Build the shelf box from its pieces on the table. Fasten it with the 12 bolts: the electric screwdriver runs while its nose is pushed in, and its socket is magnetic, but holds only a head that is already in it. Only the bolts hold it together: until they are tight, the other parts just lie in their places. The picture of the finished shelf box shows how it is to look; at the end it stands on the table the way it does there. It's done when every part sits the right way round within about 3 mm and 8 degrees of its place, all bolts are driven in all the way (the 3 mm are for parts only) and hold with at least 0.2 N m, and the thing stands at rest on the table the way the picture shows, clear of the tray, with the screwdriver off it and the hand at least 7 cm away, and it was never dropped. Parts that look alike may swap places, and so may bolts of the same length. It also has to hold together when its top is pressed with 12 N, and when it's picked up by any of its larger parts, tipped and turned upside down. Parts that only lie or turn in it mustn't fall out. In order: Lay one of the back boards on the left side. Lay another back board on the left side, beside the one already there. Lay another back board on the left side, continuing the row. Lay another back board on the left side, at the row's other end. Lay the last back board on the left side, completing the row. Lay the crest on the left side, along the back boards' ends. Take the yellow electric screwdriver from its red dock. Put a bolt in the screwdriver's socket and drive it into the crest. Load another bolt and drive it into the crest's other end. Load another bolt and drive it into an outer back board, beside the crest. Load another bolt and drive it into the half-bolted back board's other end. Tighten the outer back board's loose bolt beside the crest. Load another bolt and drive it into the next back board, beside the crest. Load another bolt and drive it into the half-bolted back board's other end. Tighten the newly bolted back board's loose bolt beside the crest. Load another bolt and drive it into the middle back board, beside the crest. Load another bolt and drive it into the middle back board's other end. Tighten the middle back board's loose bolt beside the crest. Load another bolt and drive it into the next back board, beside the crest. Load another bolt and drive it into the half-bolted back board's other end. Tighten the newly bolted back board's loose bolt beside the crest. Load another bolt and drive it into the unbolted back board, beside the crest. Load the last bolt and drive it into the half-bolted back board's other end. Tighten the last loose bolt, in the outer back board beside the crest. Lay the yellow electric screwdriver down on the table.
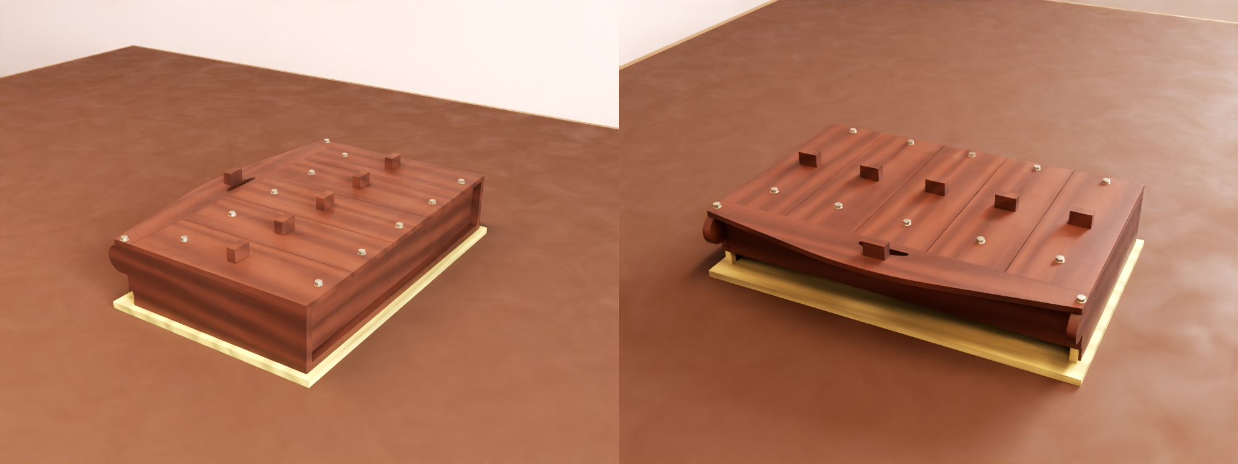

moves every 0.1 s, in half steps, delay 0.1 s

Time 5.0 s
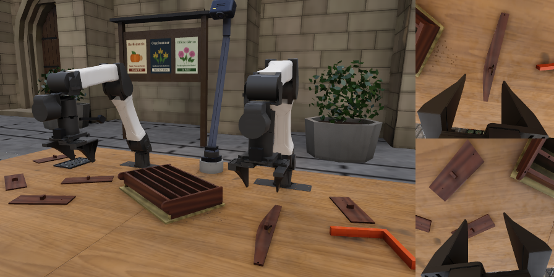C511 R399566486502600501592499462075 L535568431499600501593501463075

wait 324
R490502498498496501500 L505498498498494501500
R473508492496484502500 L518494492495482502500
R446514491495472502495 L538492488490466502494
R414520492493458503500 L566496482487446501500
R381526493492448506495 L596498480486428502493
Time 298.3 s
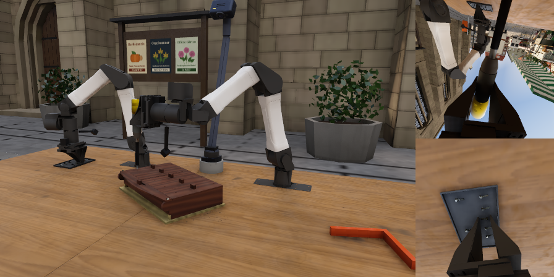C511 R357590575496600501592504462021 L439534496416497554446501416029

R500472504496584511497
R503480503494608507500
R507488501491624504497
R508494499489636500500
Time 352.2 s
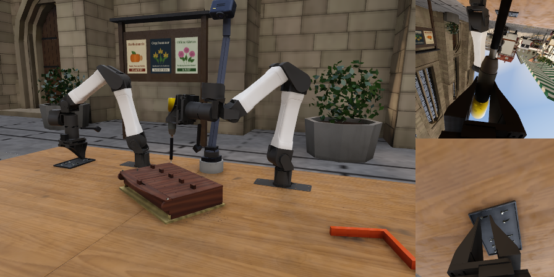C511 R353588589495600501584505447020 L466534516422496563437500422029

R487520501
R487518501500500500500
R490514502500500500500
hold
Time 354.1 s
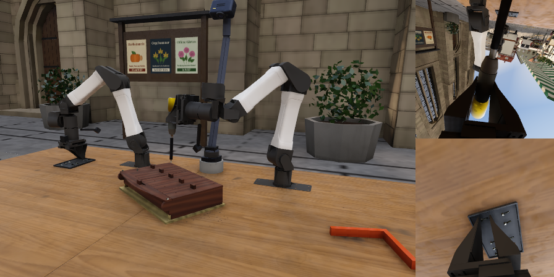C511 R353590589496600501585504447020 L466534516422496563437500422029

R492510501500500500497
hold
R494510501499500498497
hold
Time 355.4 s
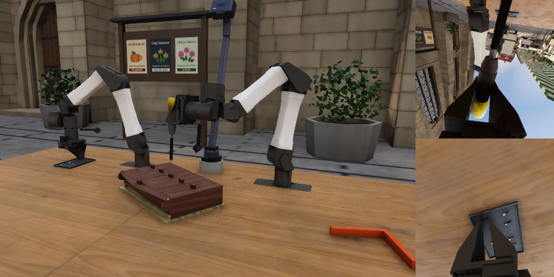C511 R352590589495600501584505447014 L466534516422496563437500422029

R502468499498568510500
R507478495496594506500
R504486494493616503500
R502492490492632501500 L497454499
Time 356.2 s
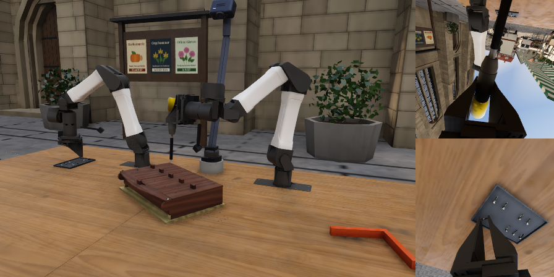C511 R352587588492600503525505403014 L466534516422496563437500422029

R483508492492596497500
R488510497494568496500
R493510499
R496510502498524495500
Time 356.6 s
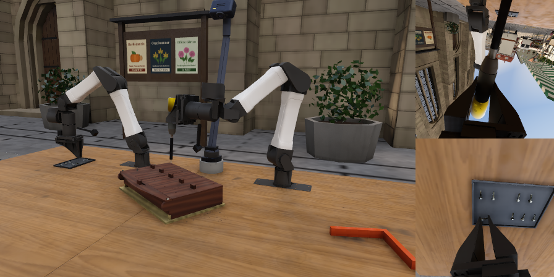C511 R350588587492600503479501402014 L466534516422496563437500422029

R498508501
hold
hold
hold
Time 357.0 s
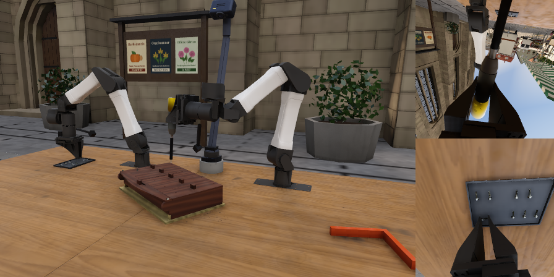C511 R350589587494600502470500404014 L466534516422496563437500422029

hold
hold
hold
hold
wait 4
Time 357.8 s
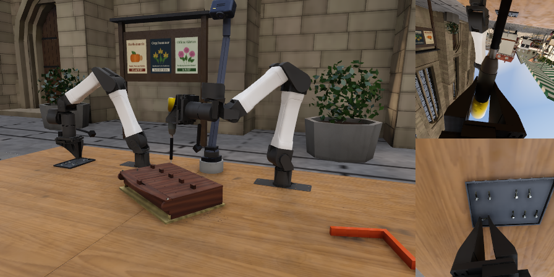C511 R350589587494600502470500405014 L466534516422496563437500422029

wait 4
R499504503
R499506503
R501510502499504494500
R502512504
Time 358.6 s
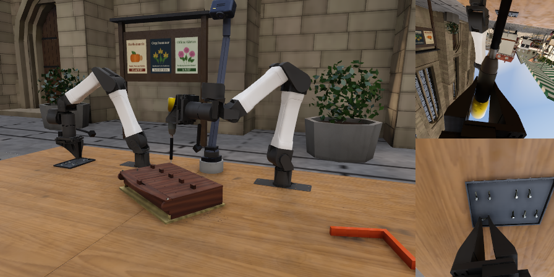C511 R350589587494600502470500405014 L466534516422496563437500422029

R503514503
hold
R501506502498502496507
hold
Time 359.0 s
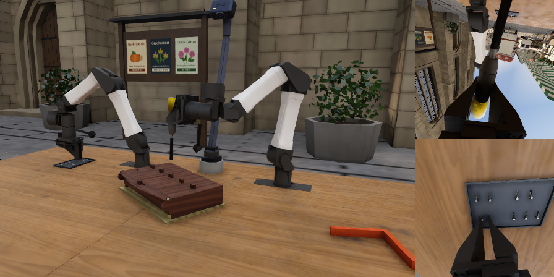C511 R350590587495600502470500405014 L466534516422496563437500422029

hold
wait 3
R497498503499502498500
R493482505502500504500
R492472506503492507500
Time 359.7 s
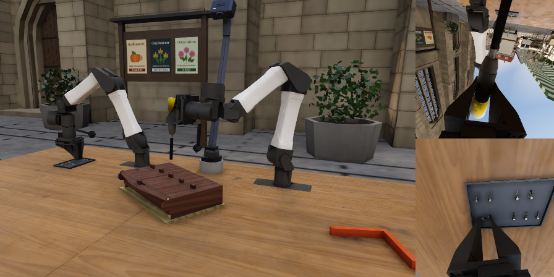C511 R350590587495600502470500405021 L466534516422496563437500422029

R498472505504476509500
R501470506507454510503
R501468508509428511500
R502472510510402509497
R504482509513382505500
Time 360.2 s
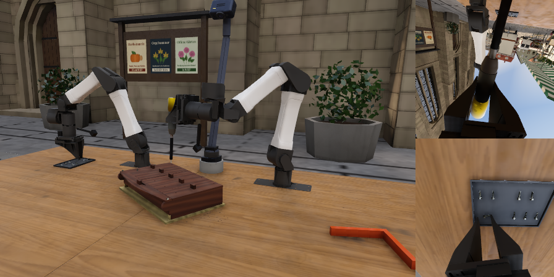C511 R350587587492600503482501402024 L466534516422496563437500422029

R501488506514368503500
R498492505514360503497
R493490503514358503500
R483488501515358504496
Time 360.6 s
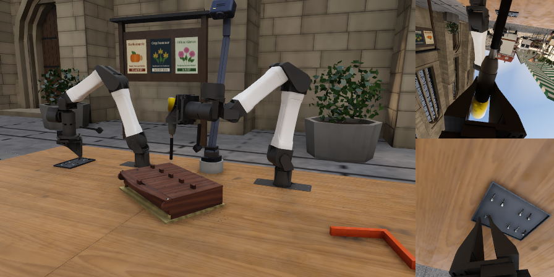C511 R352586588491600502531505405017 L466534516422496563437500422029

R479488496515364504500
R476490491512372503500
R479494487510388502500
R484498488508412503500
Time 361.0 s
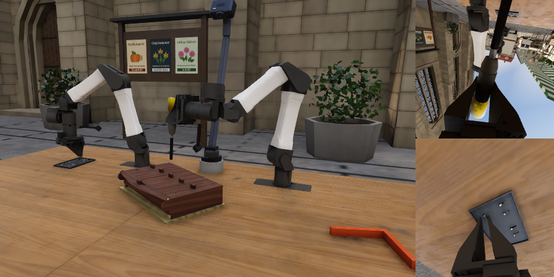C511 R351586587491600502578508438013 L466534516422496563437500422029

R491504489504438500500
R498516490503462497503
R499520492500480496500
R499518494
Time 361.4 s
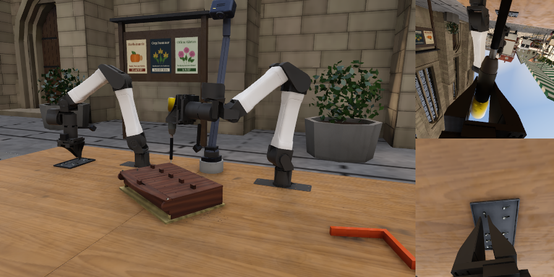C511 R350587586493600501594507468013 L466534516422496563437500422029

R502518495500494496497
hold
R502516495
R502516495
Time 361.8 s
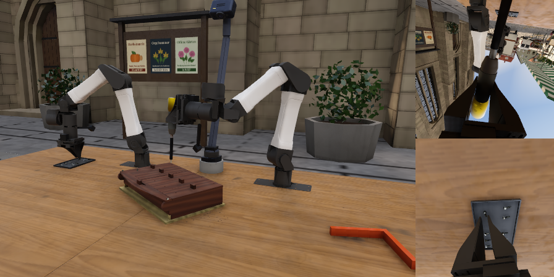C511 R350587585493600501595507470013 L466534516422496563437500422029

hold
R502514495499496498500
hold
R502514495499496498503
hold
R502514495499496498497
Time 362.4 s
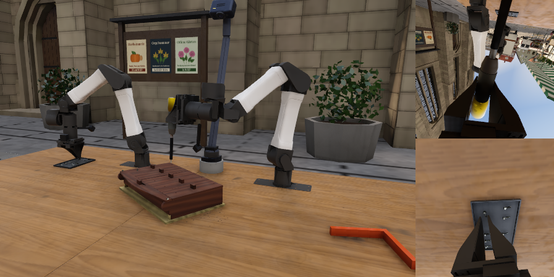C511 R350587585493600501595507470016 L466534516422496563437500422029

hold
R502514495499496498497
hold
hold
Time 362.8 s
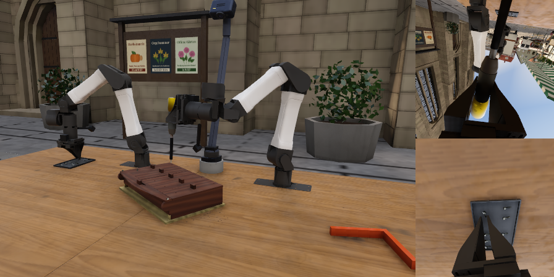C511 R350588585493600501595507470011 L466534516422496563437500422029

hold
R500512496
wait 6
R494514496
R491516495499498498500
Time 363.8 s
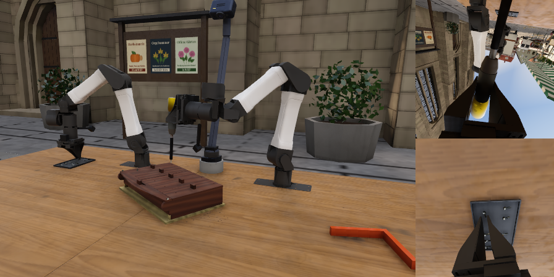C511 R350588585493600501595507470011 L466534516422496563437500422029

R491518495
R491520495
R490518493499498498500
R490516493
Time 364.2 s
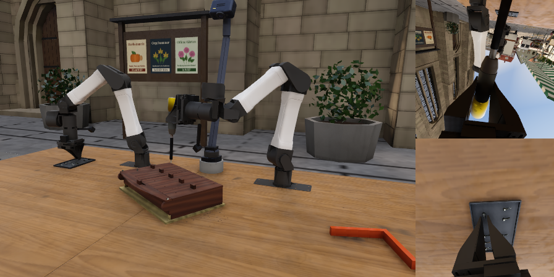C511 R350589585494600501595506470011 L466534516422496563437500422029

R493516494499498498500
R493516494499498498500
hold
hold
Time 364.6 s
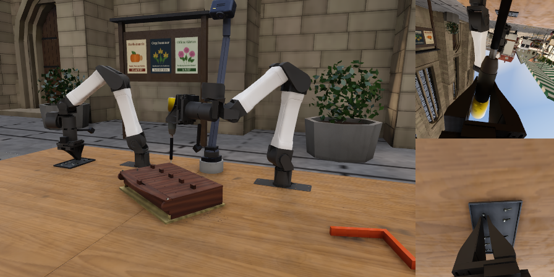C511 R350590585495600501595505471011 L466534516422496563437500422029

hold
hold
hold
hold
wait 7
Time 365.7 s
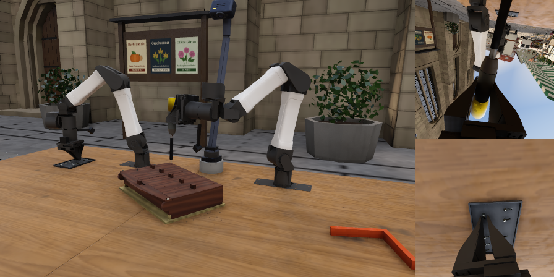C511 R350590585495600501595505471011 L466534516422496563437500422029

hold
hold
hold
hold
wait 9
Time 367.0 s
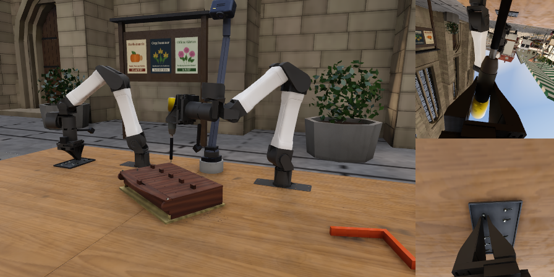C511 R350590585495600501595505471011 L466534516422496563437500422029

hold
hold
hold
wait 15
R494510496500498500497
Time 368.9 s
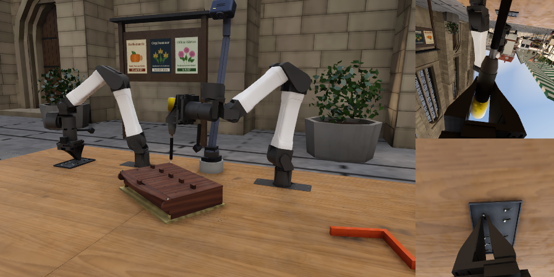C511 R350590585495600501595505471011 L466534516422496563437500422029

R494510496500498500507
R492510497500498500507
R494510496500498500507
R492510497500498500507
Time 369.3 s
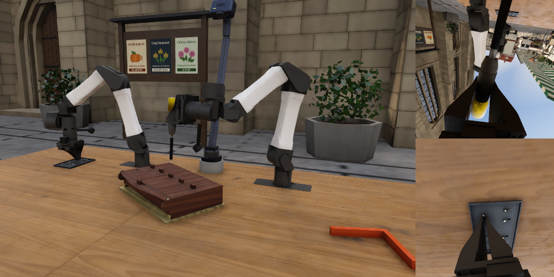C511 R350590585495600501595505471005 L466534516422496563437500422029

R492510497500498500507
R492510497500498500507
R492510497500498500507
R492508497
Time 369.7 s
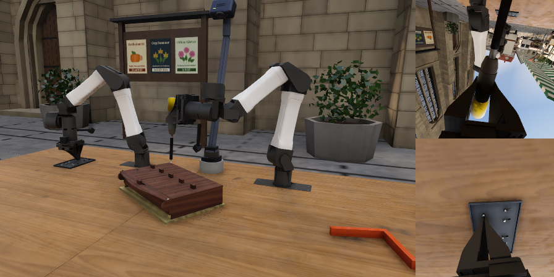C511 R350590585495600501595505471002 L466534516422496563437500422029

R489498496500498504507
R485480496500500511500
R487468490499502513500
R493460479496506517500
R501452454493510518500
R515450424488514516500
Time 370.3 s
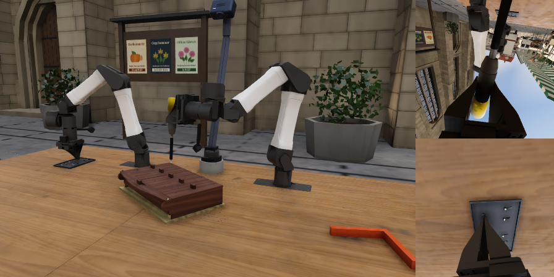C511 R350588584493600501595507470002 L466534516422496563437500422029

R531460390483516512500
R545470364478518505500
R562478348476518500500
R579482341474518496500
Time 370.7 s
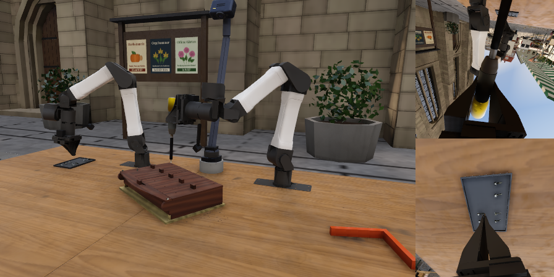C511 R351582570485599496594513467002 L466534516422496563437500422029

R591482344473518494500
R601482353474518492500
R607482366475518489500
R613484378477518486500
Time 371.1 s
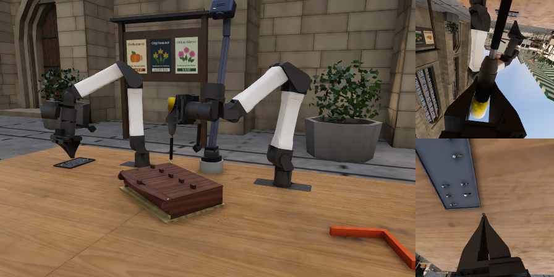C511 R361579548484598486593510465002 L466534516422496563437500422029

R618486391477518482500
R628488403478516479500
R633488411479516477500
R641486418481514476500
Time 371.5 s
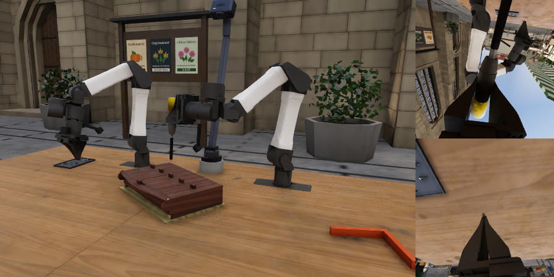C511 R375577531488596476593502462002 L466534516422496563437500422029

R645486428483514472500
R647488438485514472500
R648488450488514468500
R650490465490514467500
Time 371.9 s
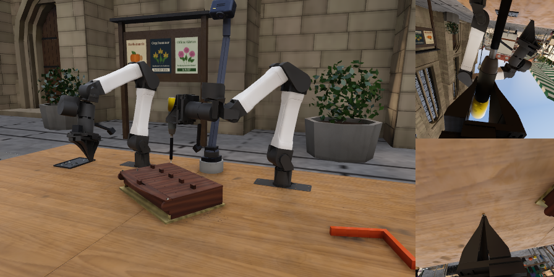C511 R393574519496595468592491463002 L466534516422496563437500422029

R651490475494514466500
R651490486495514463500
R652490497498512461500
R654488509500512461500
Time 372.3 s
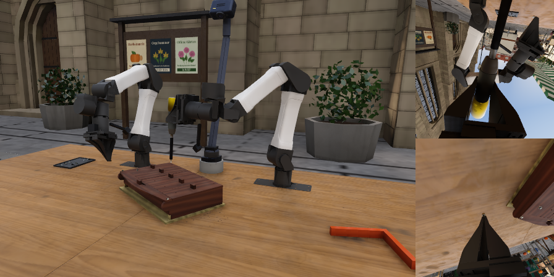C511 R413572514507593463590478463002 L466534516422496563437500422029

R651488521504510459500
R647488532506510460500
R638490542511508460500
R631492550514508461500
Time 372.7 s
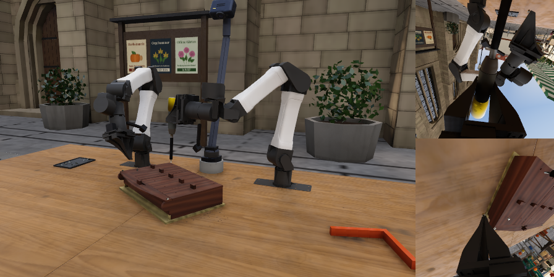C511 R433570515521590461586464464002 L466534516422496563437500422029

R618494555517506464500
R604496557517502469500
R581498554516500476500
R559500546513500481500
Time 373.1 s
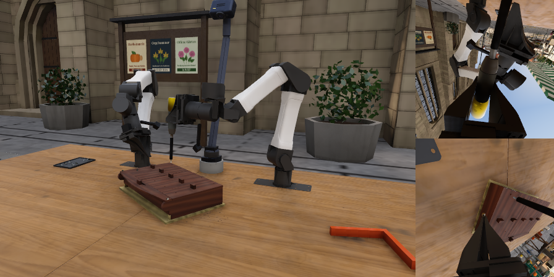C511 R449569521534587465582454465002 L466534516422496563437500422029

R538502536512500488500
R522504525509500492500
R513506519
hold
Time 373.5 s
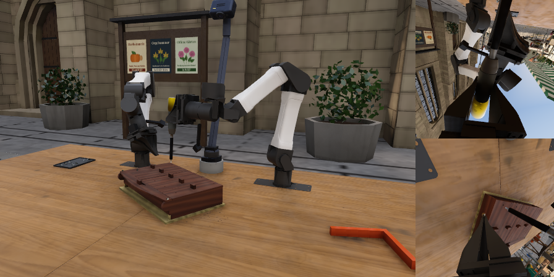C511 R454568524538586467580451465002 L466534516422496563437500422029

hold
hold
hold
hold
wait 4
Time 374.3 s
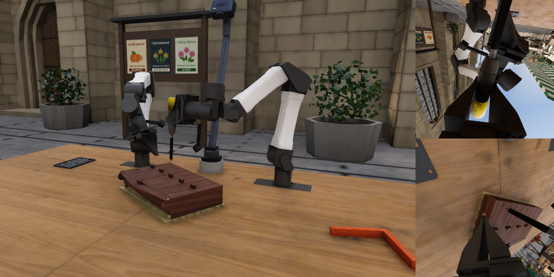C511 R454568524539586467580451465002 L466534516422496563437500422029

hold
hold
hold
hold
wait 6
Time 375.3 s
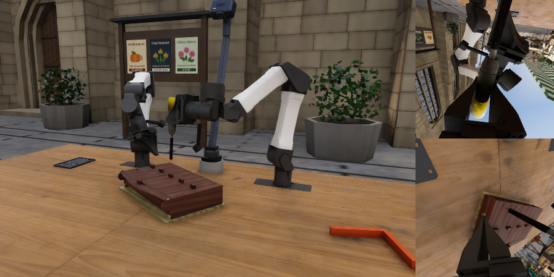C511 R454568524539586467580451465002 L466534516422496563437500422029

hold
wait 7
L497456499495500518500
R502502505504500498500 L497466508496504515500
R499500498500500500500 L496476517496508511500
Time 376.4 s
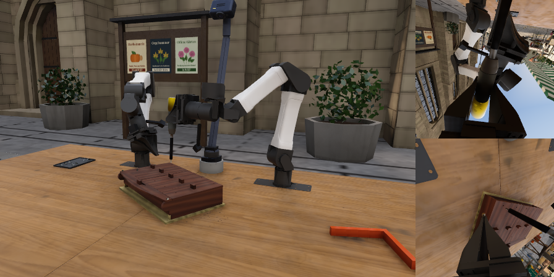C511 R454569524539586467580451465002 L466534517422496563437500422029

R498498496498500501500 L495482518498508510500
L495484518
L494484516497508508500
L494482511498506510500
hold
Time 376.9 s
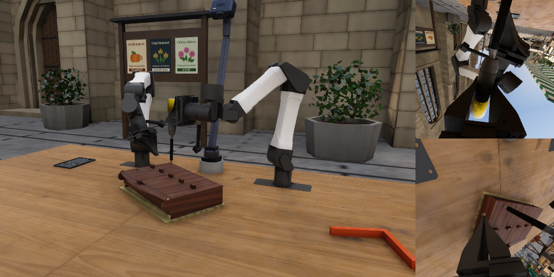C511 R454569524538586467580451465002 L465535518423497564436501423029

hold
L494474507
hold
hold
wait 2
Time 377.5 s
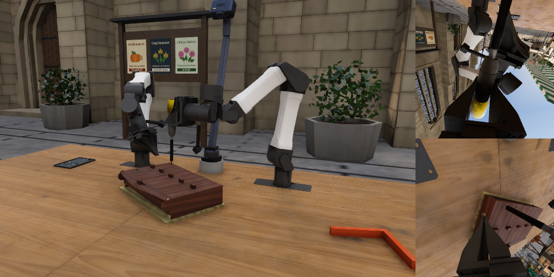C511 R454568524538586467580451465002 L465536518424498564435502424029

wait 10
L495472502497502512500
L489474490497496512500
L486476482499492512500
L485476480
L486476482
L487476486
L487476486496494511500
hold
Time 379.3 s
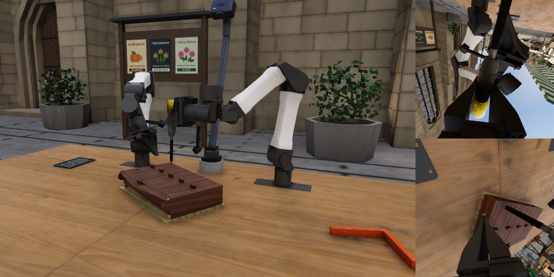C511 R454568524538586467580451465002 L465536517423498563437502423029

hold
hold
hold
L488476488
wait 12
L491478489498496510500
L494480492498500510500
L495482493
hold
L494482492
hold
hold
L495482489
hold
hold
L495482493
L494480501
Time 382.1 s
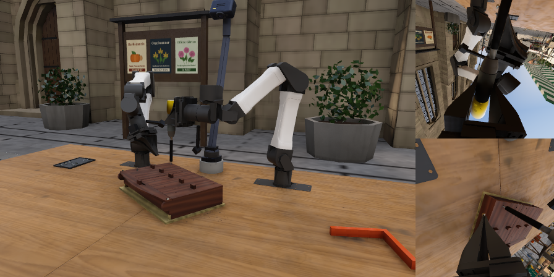C511 R454568524538586467580451465002 L465536517423498563437502423029

L493480503
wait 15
L495482502498502510500
L498484505499504507500
L499484507499506507500
L500486509
L500486509499508507500
L500486509
L500486509
hold
L497480503498502510500
